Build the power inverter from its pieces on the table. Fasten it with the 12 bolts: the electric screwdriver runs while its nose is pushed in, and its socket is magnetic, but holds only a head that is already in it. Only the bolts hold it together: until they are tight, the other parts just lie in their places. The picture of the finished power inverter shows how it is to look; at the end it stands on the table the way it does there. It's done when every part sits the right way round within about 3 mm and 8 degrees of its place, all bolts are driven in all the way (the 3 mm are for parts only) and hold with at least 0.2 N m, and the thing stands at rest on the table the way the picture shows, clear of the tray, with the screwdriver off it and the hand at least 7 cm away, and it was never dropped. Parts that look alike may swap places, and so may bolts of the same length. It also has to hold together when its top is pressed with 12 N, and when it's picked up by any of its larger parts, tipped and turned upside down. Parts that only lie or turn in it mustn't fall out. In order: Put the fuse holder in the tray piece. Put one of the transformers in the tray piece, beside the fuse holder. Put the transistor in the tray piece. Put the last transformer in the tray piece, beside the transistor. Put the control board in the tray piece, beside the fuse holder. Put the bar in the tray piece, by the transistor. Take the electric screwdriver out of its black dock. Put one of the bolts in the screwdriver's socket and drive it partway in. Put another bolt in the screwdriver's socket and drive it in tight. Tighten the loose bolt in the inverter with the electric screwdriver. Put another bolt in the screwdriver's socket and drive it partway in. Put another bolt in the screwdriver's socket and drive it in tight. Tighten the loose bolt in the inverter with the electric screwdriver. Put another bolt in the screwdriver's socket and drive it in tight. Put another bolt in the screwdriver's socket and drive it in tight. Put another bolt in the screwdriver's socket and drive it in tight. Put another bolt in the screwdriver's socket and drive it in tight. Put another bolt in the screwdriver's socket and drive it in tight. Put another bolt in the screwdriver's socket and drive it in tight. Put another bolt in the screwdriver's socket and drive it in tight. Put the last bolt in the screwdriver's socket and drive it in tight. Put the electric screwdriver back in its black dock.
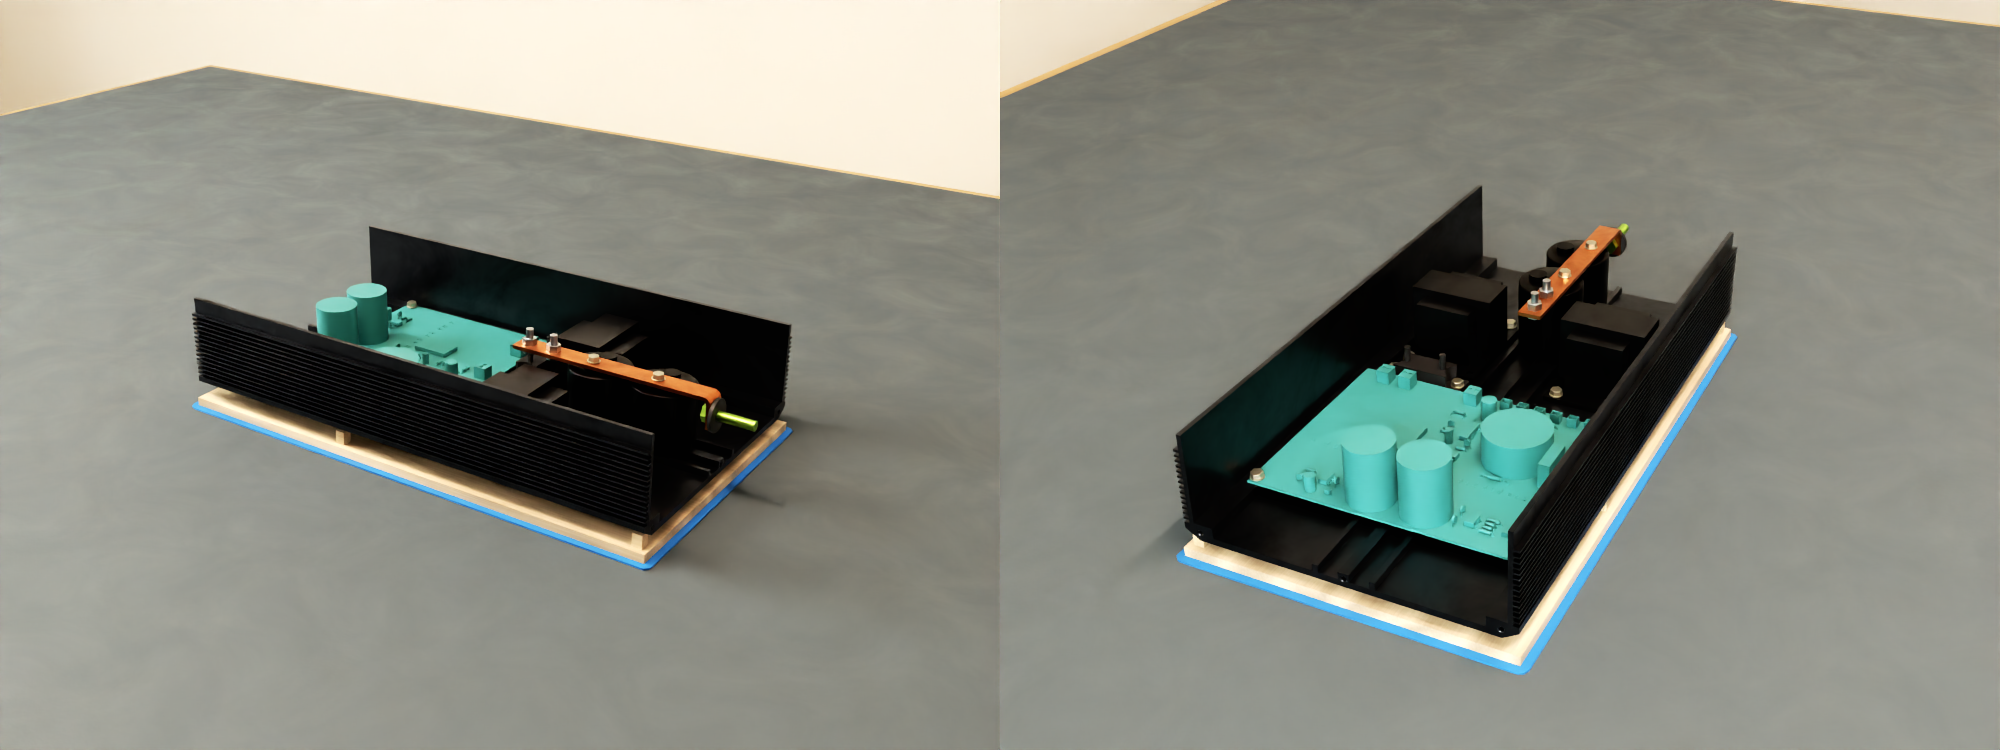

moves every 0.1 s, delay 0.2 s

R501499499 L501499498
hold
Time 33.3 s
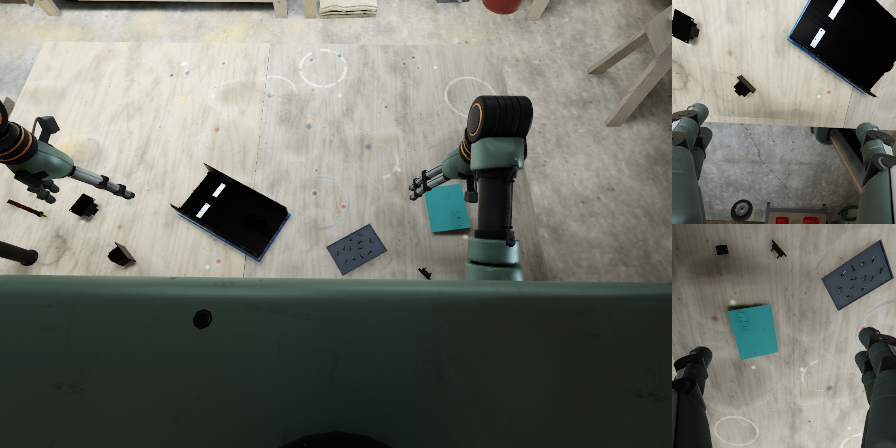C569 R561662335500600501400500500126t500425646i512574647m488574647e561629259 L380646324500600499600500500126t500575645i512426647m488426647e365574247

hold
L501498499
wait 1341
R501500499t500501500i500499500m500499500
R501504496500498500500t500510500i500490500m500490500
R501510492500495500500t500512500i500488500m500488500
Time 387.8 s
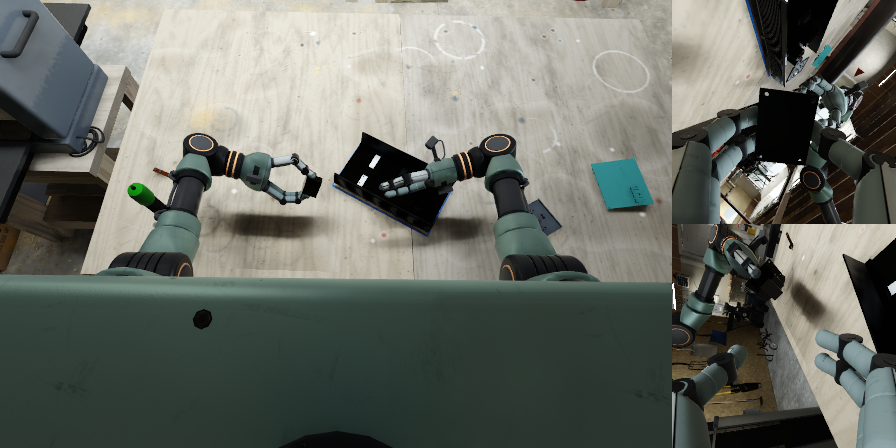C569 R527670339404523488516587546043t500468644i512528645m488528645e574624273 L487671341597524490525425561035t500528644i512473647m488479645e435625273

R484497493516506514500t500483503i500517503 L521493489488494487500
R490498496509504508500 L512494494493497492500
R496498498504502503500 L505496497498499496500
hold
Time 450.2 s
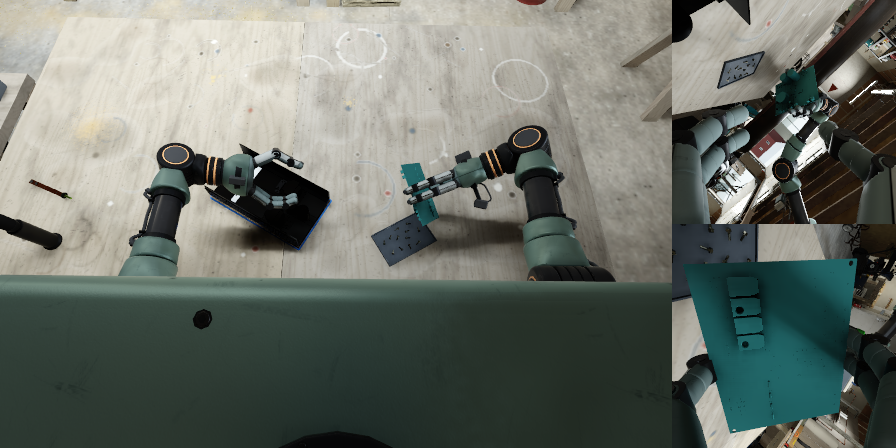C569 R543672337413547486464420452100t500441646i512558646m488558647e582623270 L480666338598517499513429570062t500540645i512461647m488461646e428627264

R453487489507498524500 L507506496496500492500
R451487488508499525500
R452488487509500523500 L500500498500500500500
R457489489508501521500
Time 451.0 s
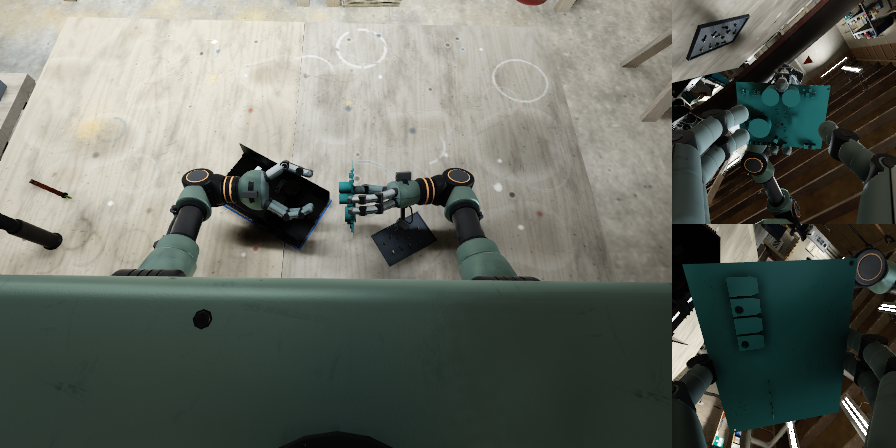C569 R507661330401491488515426434100t500441646i512558646m488558647e563627268 L484668336600501498502434575062t500540645i512461647m488461646e432626269

R500499498
hold
hold
hold
hold
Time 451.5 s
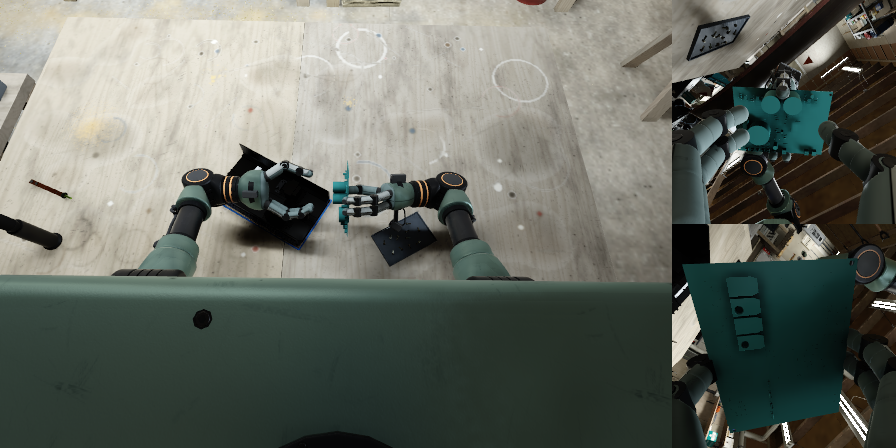C569 R505661329401489488516427434100t500441646i512558646m488558647e562627268 L484669336600502498502434575062t500540645i512461647m488461646e432626269

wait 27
L501499499
L504499499
L509500499500500499500
L516501499
L521501498
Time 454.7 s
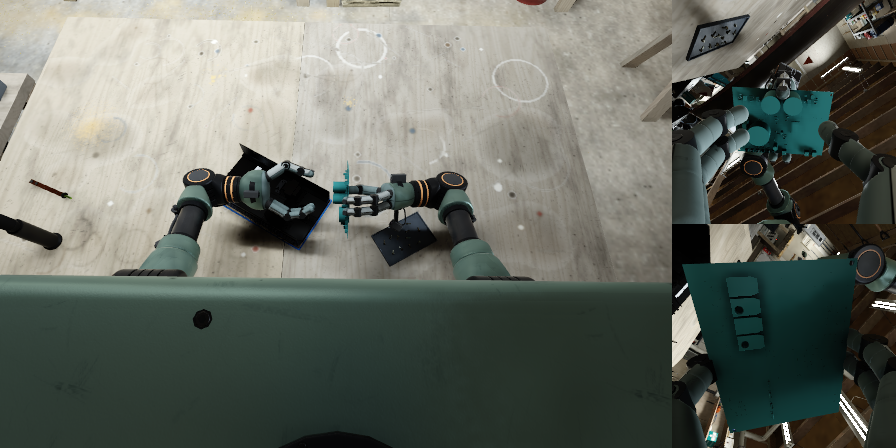C569 R505661329401489488516427434100t500441646i512558646m488558647e562627268 L486669336600501498502434575062t500540645i512461647m488461646e433626269

L523500498500499499500
L521500498
L518500499
L513499499
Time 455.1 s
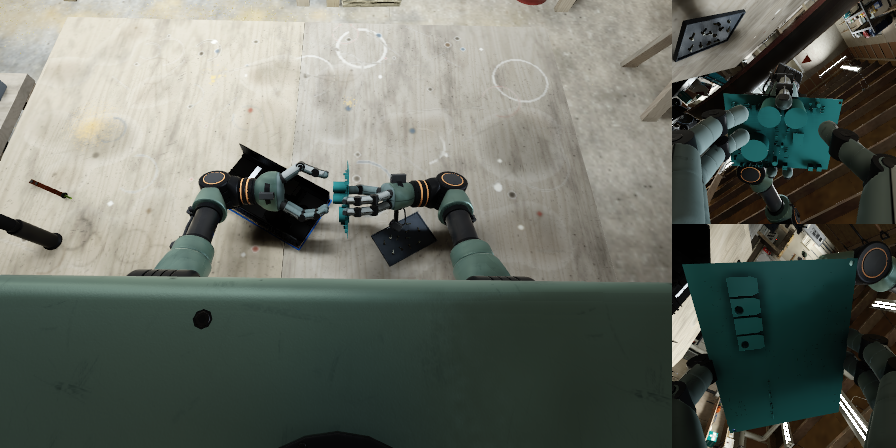C569 R505661329401489488516427434100t500441646i512558646m488558647e562627268 L495669336600500499501434575062t500540645i512461647m488461646e438627269

L508499499
L505499498
L502499499
hold
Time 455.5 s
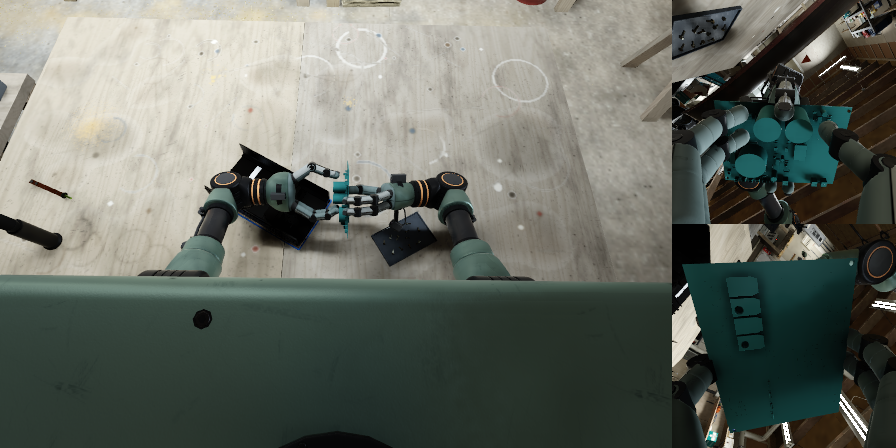C569 R505661329401489488516427434100t500441646i512558646m488558647e562627268 L499669336600500499501434575062t500540645i512461647m488461646e441627269

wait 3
Lt500497500i500503499m500503500
Lt500495500i500505499m500505500
Lt500495500i500505500
Lt500495500i500505500m500505500
Lt500495500i500505500m500505500
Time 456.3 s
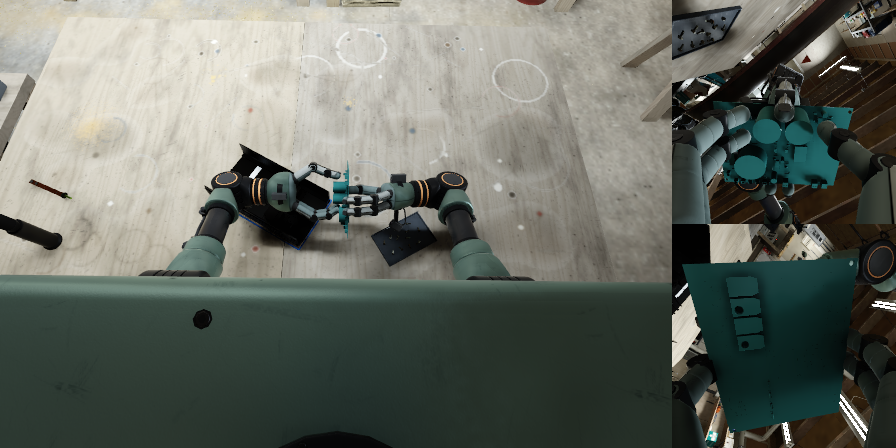C569 R505661329401489488516427434100t500441646i512558646m488558647e562627268 L499669336600500499501434575056t500537646i512464646m488464646e441627269

Lt500495500i500505500m500505500
Lt500495500i500505500m500505500
Lt500501500i500505500m500505500
Lt500501500i500499500m500505500
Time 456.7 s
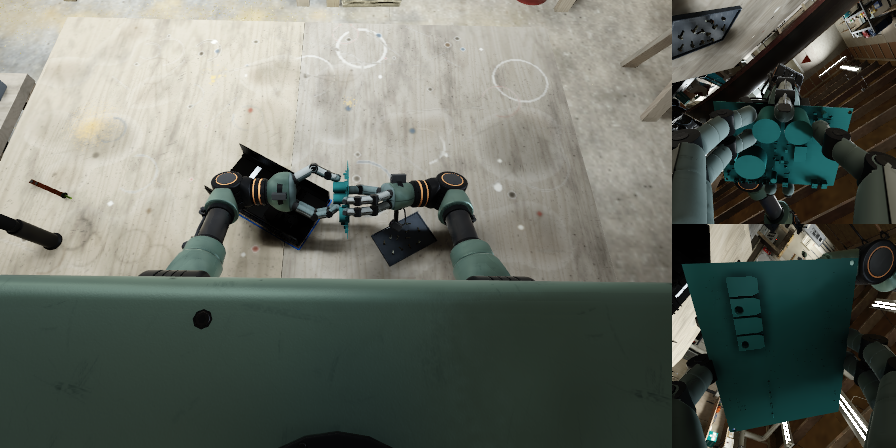C569 R505661329401489488516427434100t500441646i512558646m488558647e562627268 L499669336600500499501434575046t500532646i512469646m488469646e441627269

Rt500514502 Lt500490498i500506499m500505499
Lt500478494i500513497m500511497
Lt500470489i500521494m500519494
hold
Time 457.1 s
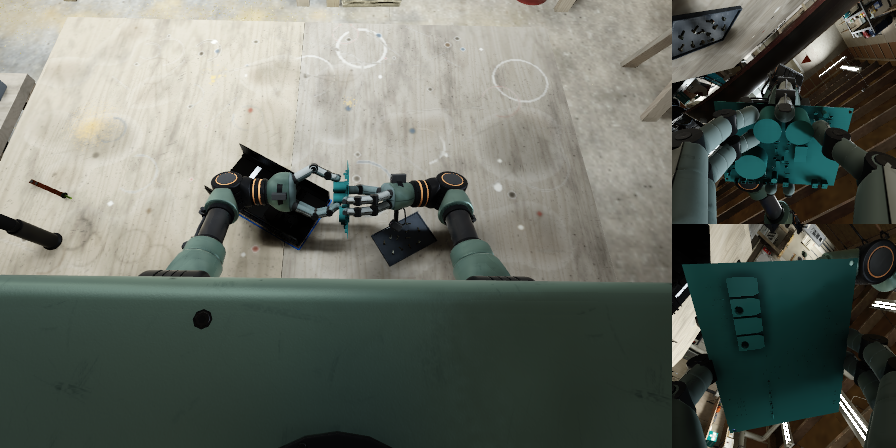C569 R505661329401489488516427434100t500441646i512558646m488558647e562627268 L499669336600500499501434575043t500531646i512471646m488472647e441627269

Li500522494m500521494
R500498499501500500500
hold
hold
R500499499t500510502i500490501m500490501
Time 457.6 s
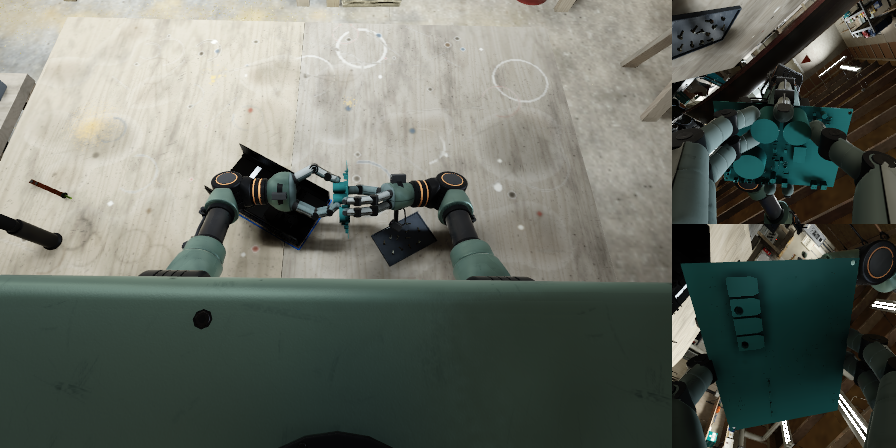C569 R505661329401489488516427434100t500440646i512558646m488558647e562627268 L499669336600500499501434575040t500529645i512471646m488472646e441627269

Rt500503500i500497500m500497500
Rt500499500i500501500m500501500
Rt500498500i500502500m500502500
Rt500497500i500503500m500503500
Rt500497500i500505500m500505500 Li500522493
Rt500490500i500511500m500511500
hold
Rt500495500i500505500
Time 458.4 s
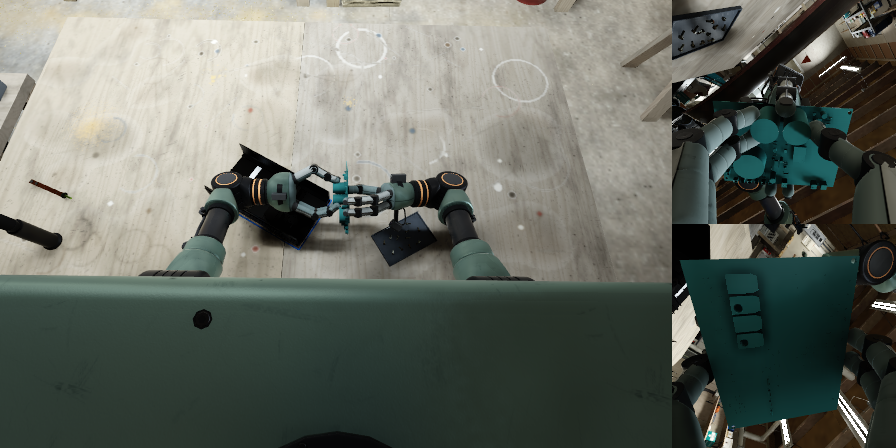C569 R505661329401489488516427434116t500433645i512566646m488566647e562627268 L499670336600500499501434575040t500529645i512471646m488472646e441627269

Lm500521493
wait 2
R503500499
R514501501
R524502503
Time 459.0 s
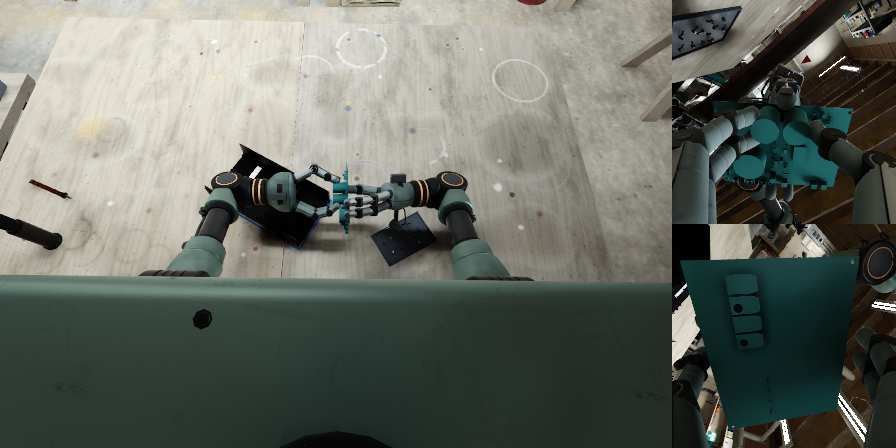C569 R505661329401489488516427434126t500428645i512571646m488571646e562627268 L499670336600500499501434575040t500529645i512471646m488472646e441627269

R529502503
R527502502
R516500500
R504499499
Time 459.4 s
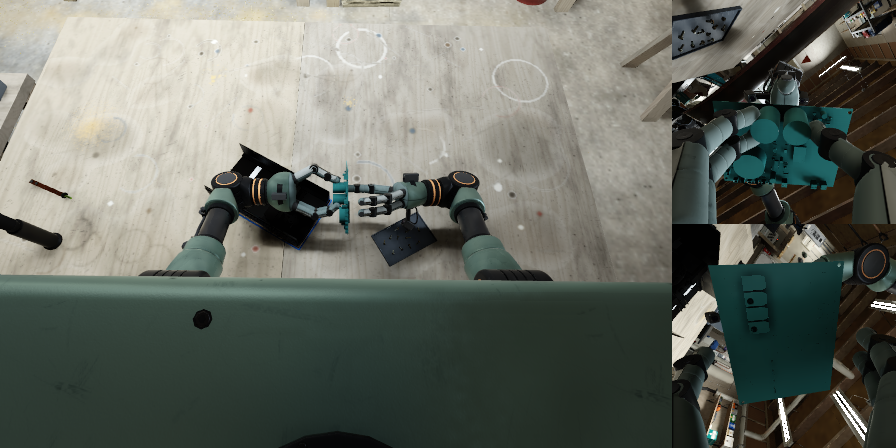C569 R516662331401489488516427434126t500428645i512571646m488571646e568625271 L499669336600500499501434575040t500529645i512471646m488472646e441627269

hold
R499499499
hold
hold
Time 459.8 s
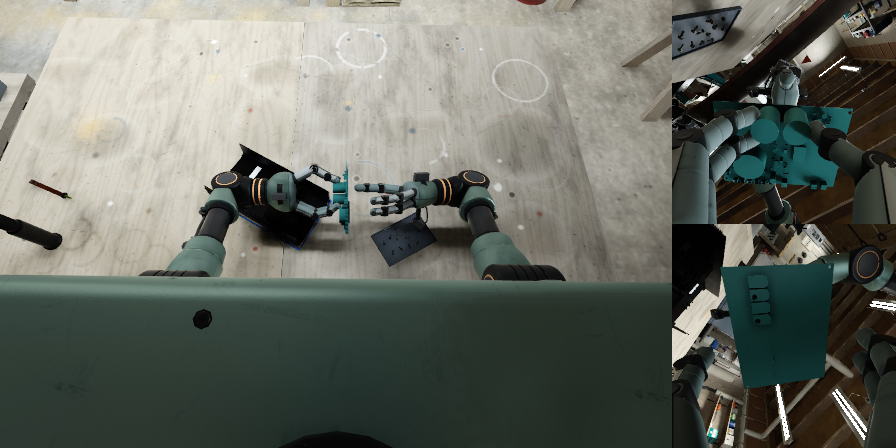C569 R518662331401489488516427434126t500428645i512571646m488571646e569625272 L499669336600500499501434575040t500529645i512471646m488472646e441627269

L496499501500501503500
L489500504500503507500
L479501508499505512500
L471502511498507518500
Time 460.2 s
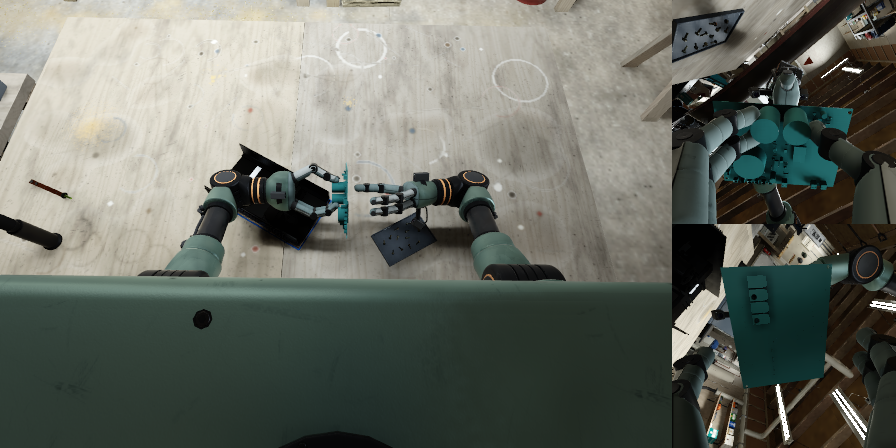C569 R518662331401489488516427434126t500428645i512571646m488571646e569625272 L497670337600505497505434575040t500529645i512471646m488472646e439627270

L466503514498507522500t500474491
L463503516498506525500
L462503516498505526500
L462503516499503527500
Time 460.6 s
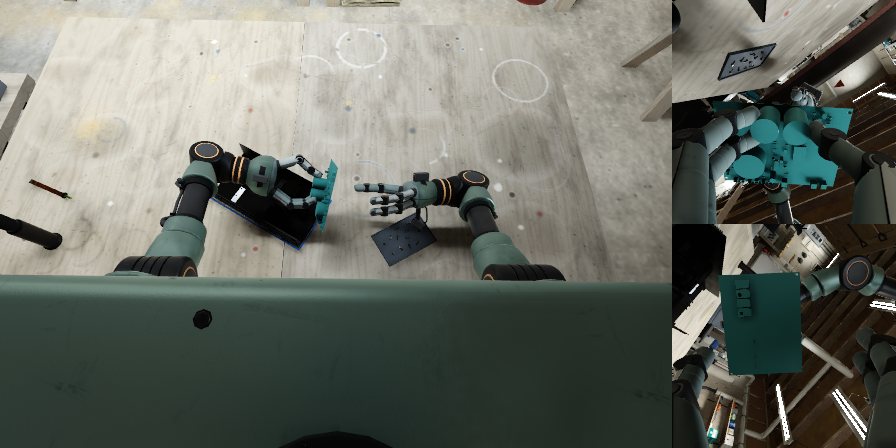C569 R518662331401489488516427434126t500428645i512571646m488571646e569625272 L483672343593535487532442575040t500529645i512471646m488472646e433624275

L462504516499501527500
L463504515499500527500
L464505515500498527500
L465505515501497527500
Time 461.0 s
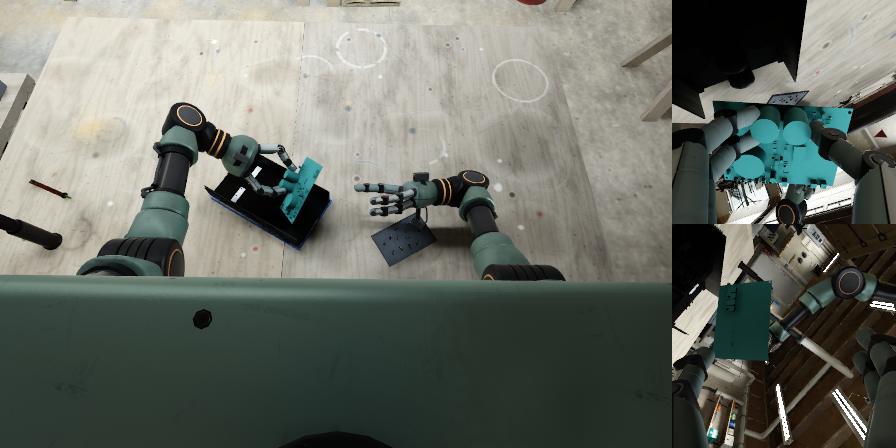C569 R518662331401489488516427434126t500428645i512571646m488571646e569625272 L465675350572568484554462575040t500529645i512471646m488472646e430621281

L466504514502495527500
L466503515503494526500
L465504514503492526500
L466504514504491525500
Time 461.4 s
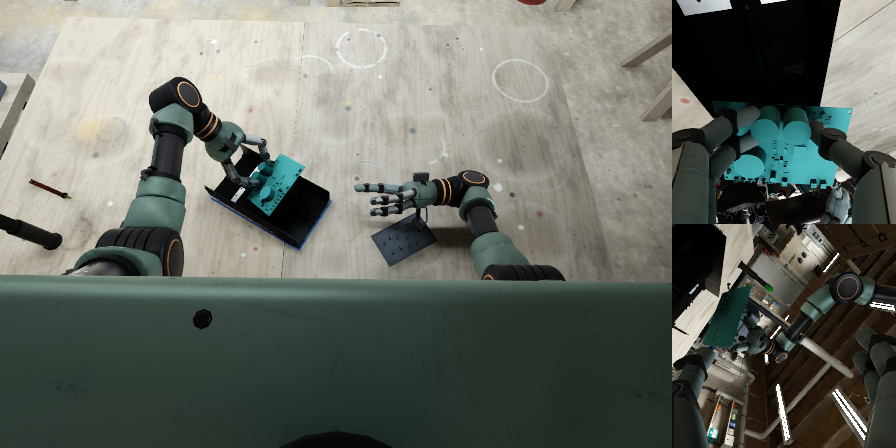C569 R518662331401489488516427434126t500428645i512571646m488571646e569625272 L449678357540591489559483579040t500529645i512471646m488472646e431620283

L469503512504492523500
L474503509504493520500
L483503506504494515500
L490502503503496509500
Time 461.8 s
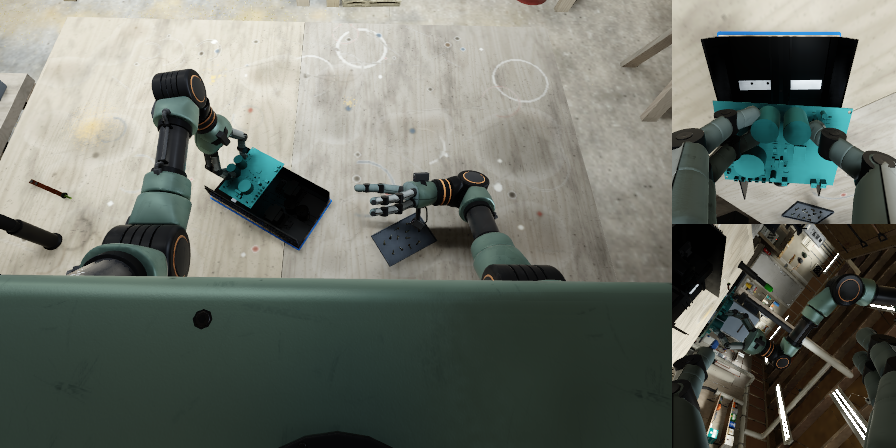C569 R518662331401489488516427434126t500428645i512571646m488571646e569625272 L435680362508600497552498585040t500529645i512471646m488472646e433620284

L496500500501498504500
hold
hold
hold
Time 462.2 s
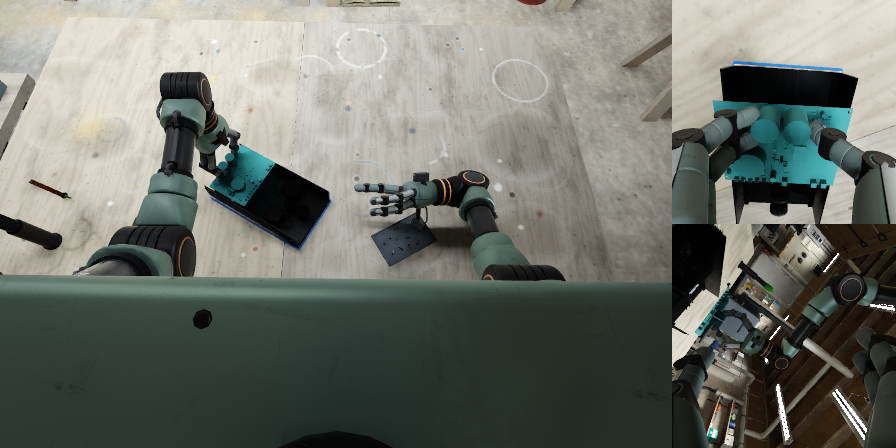C569 R518662331401489488516427434126t500428645i512571646m488571646e569625271 L432681364500600500549500587040t500529645i512471646m488472646e435620284

hold
hold
hold
hold
hold
hold
hold
hold
hold
hold
Lm500522493
Li500522493
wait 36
Lt500474492
hold
hold
Lt500474491
hold
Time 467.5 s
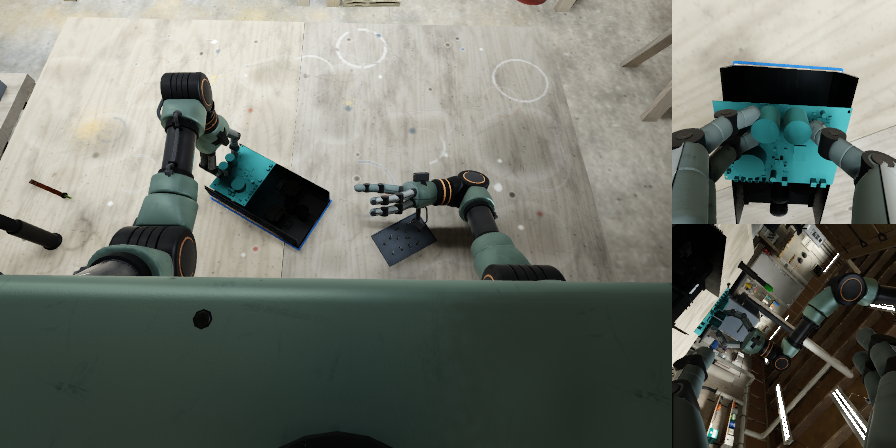C569 R518662331401489488516427434126t500428645i512571646m488571646e569625272 L432681364500600500549500587040t500529645i512471646m488472646e435620284

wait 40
L501500499
L502504500500501500500
L503510501499501500500
L504518501498501499500
L504523501
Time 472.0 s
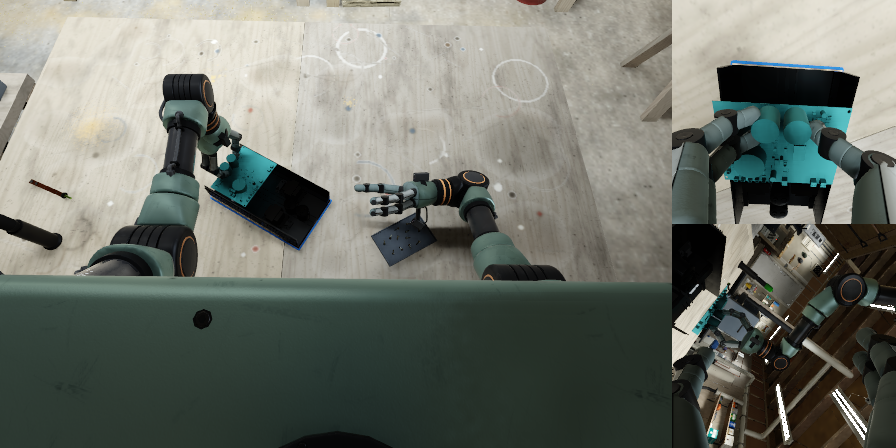C569 R518662331401489488516427434126t500428645i512571646m488571646e569625272 L432683364500600499550501587040t500529645i512471646m488472646e435619285

L503525500
L502522500
L501516499
L500510498
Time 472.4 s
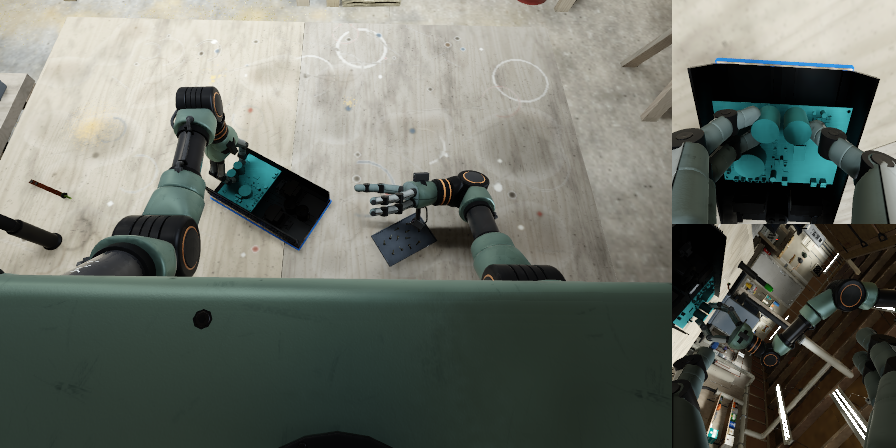C569 R518662331401489488516427434126t500428645i512571646m488571646e569625271 L434694364501600498550502586040t500529645i512471646m488472646e437618288

L500506499
L500502500
hold
hold
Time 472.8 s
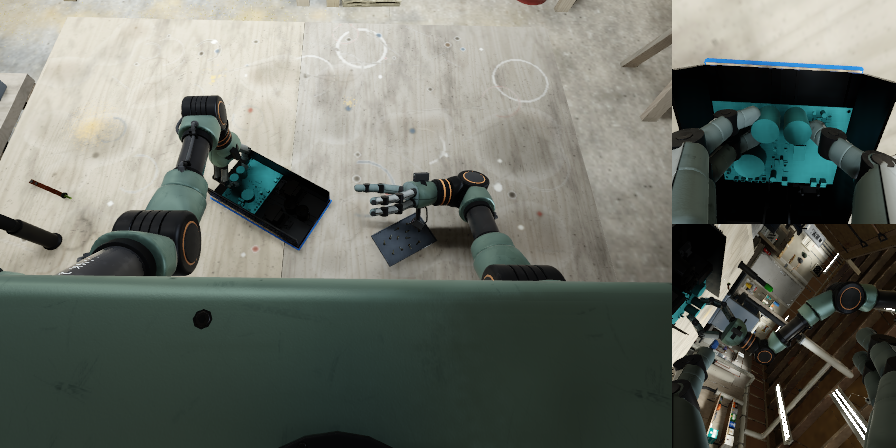C569 R518662331401489488516427434126t500428645i512571646m488571646e569625271 L434698365501600498550501586040t500529645i512471646m488472646e437617289

hold
hold
hold
hold
hold
hold
hold
hold
hold
Lm500522492
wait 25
Lm500521493
hold
hold
hold
hold
hold
hold
hold
hold
hold
hold
hold
hold
hold
L500498497
hold
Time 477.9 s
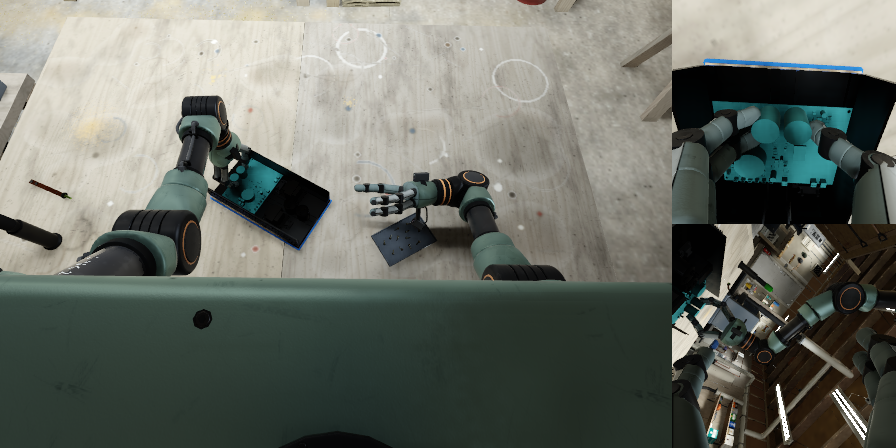C569 R518662331401489488516427434126t500428645i512571646m488571646e569625271 L434698365501600498550501586040t500529645i512472646m488472646e437617289

hold
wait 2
L501499499
hold
hold
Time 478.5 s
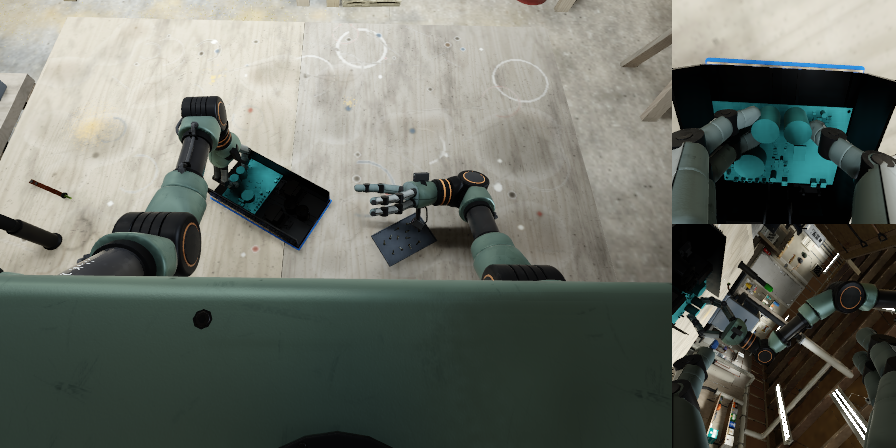C569 R518662331401489488516427434126t500428645i512571646m488571646e569625271 L434697364501600498550501586040t500529645i512472646m488472646e437617288

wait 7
L500500499
L500502499
L500503499
L501502499
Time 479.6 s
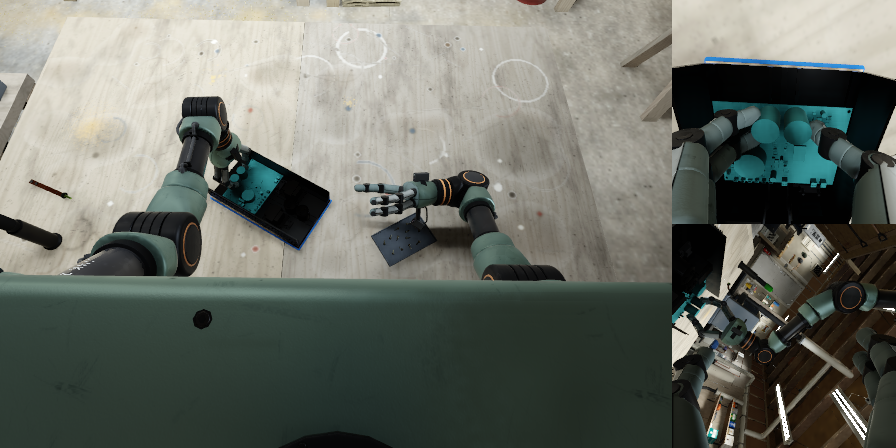C569 R518662331401489488516427434126t500428645i512571646m488571646e569625272 L434698364501600498550501586040t500529645i512472646m488472646e437617289

L501502498
L500499499
hold
hold
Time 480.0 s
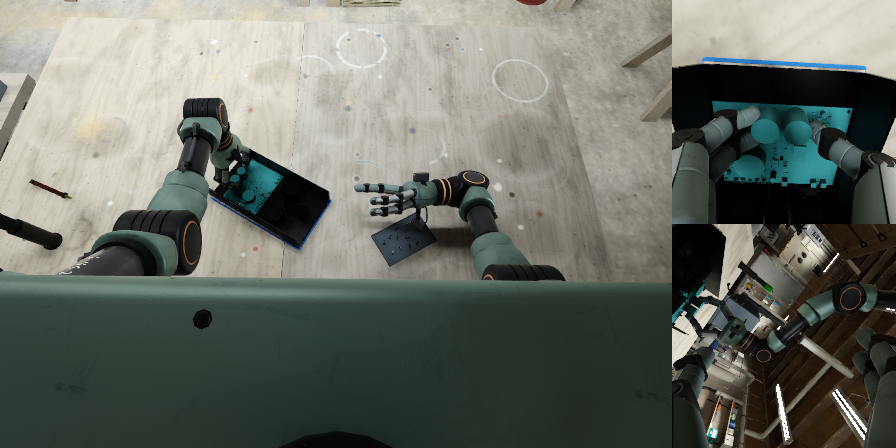C569 R518662331401489488516427434126t500428645i512571646m488571646e569625272 L434699365501600498550501586040t500529645i512472646m488472646e437617289

hold
hold
hold
Lt500477493i500518495m500518494
Lt500490497i500508498m500508498
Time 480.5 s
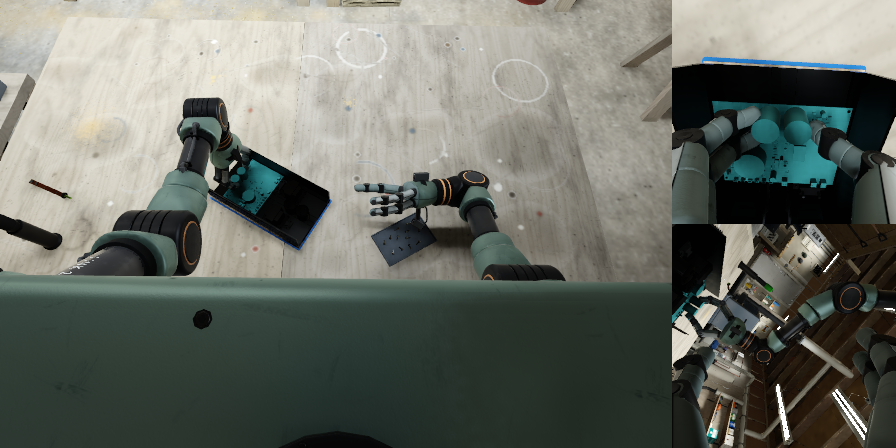C569 R518662331401489488516427434126t500428645i512571646m488571646e569625272 L434699364501600498550501586043t500531646i512470646m488471646e437617289

Lt500501500i500499500m500499500
Lt500502500i500498500m500498500
Lt500503500i500497500m500497500
Lt500503500i500496500m500497500
Lt500507500i500493500m500493500
Lt500505500i500495500
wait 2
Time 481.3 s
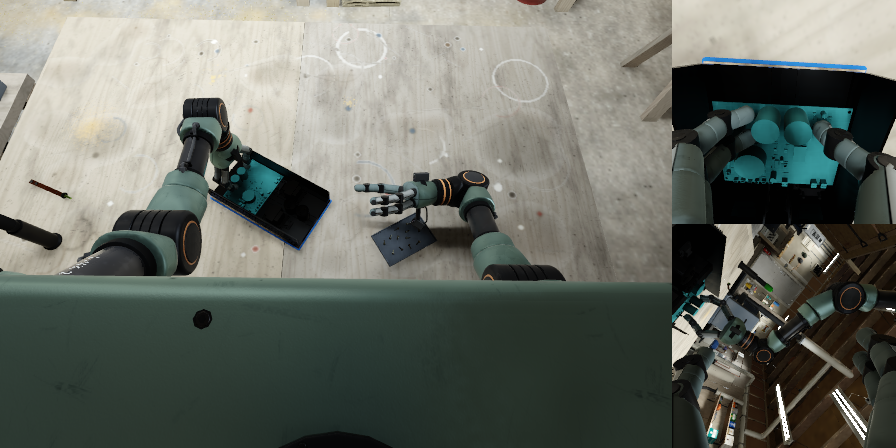C569 R518662331401489488516427434126t500428645i512571646m488571646e569625272 L434699364501600498550501586056t500537646i512464646m488465646e437617289

hold
L500495499
L500489499
L500479498
L500471498
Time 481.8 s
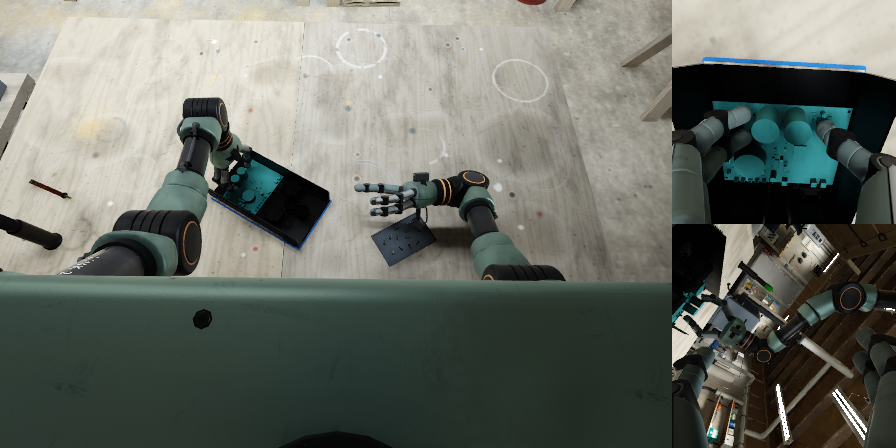C569 R518662331401489488516427434126t500428645i512571646m488571646e569625271 L434697364501600498550501586058t500538646i512463646m488463646e437617288

L500467498
L500466499
L500477499
L500490499
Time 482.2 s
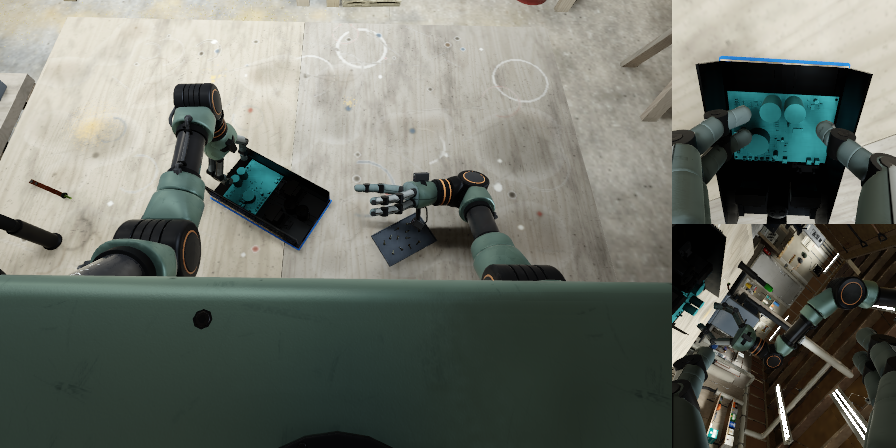C569 R518662331401489488516427434126t500428645i512571646m488571646e569625272 L434685364501600498550501586058t500538646i512463646m488463646e436619285

hold
hold
hold
hold
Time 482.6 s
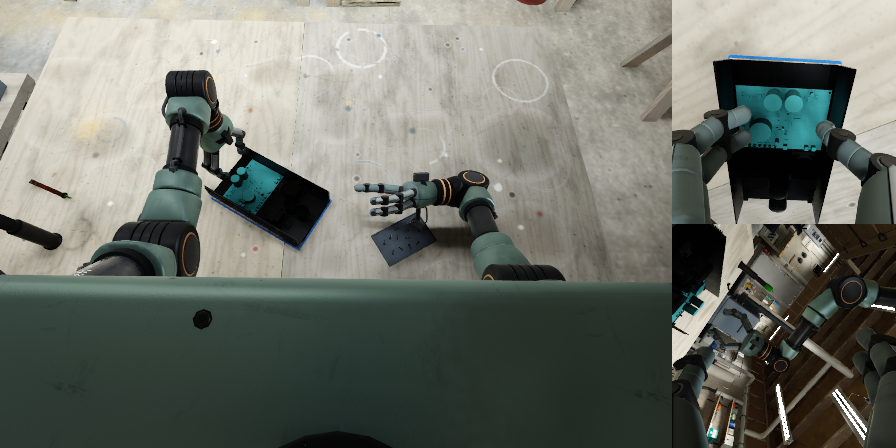C569 R518662331401489488516427434126t500428645i512571646m488571646e569625272 L434681364501600498550501586058t500538646i512463646m488463646e436619285

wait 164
L497500498t500492500i500507501m500507501
L491501497500499500500t500488500i500512501m500512501
L481505495500497500500t500488500i500512500m500512500
L469509492500496500500t500497499i500503499m500503499
L461511490501495500500t500488497i500509498m500509498
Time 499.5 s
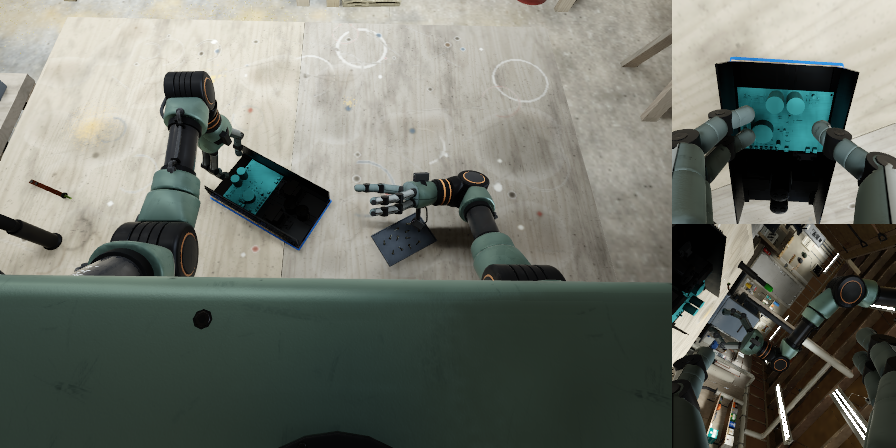C569 R518662331401489488516427434126t500428645i512571646m488571646e569625272 L431682363501600498549501587042t500529646i512471647m488471647e433619285

L455512489501494500500t500480493i500515496m500515496
L455512489501494500500t500475490i500520494m500520494
L459510490501495501500t500507503i500497502m500497502
L468507491500496501500
